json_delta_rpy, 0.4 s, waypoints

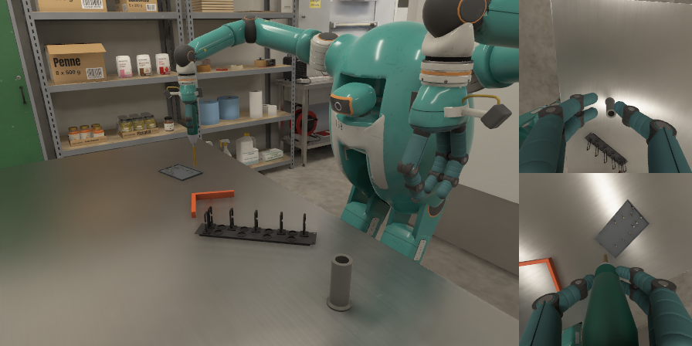R 428 -471 945, -1 1 -100, -47 -88 0, 26, tips 0 -22 145, 12 21 146, -12 22 146. L 425 433 1041, 0 0 -100, 100 0 0, 22, tips 0 20 145, 12 -19 147, -12 -18 146. Base. Camera 883 732 1259, -48 -80 -36, -85 52 -2

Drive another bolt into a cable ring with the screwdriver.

{"right": {"position": {"x": -6.8, "y": -35.4, "z": -20.8}, "rotation": {"roll": -0.7, "pitch": -0.2, "yaw": 6.4}, "grip": 0.09, "thumb": {"thumb_x": 0.0, "thumb_y": 25.4, "thumb_z": -11.7}, "index": {"index_x": 0.0, "index_y": -20.2, "index_z": -7.9}, "middle": {"middle_x": 0.0, "middle_y": -20.0, "middle_z": -7.2}}, "left": {"position": {"x": 0.0, "y": 0.3, "z": -0.1}, "thumb": {"thumb_x": 0.0, "thumb_y": -0.8, "thumb_z": 0.0}, "index": {"index_x": 0.0, "index_y": 0.3, "index_z": -0.1}, "middle": {"middle_x": 0.0, "middle_y": -0.1, "middle_z": 0.0}}, "base": {"forward": 0.0, "left": 0.1, "turn_left": 0.0}}
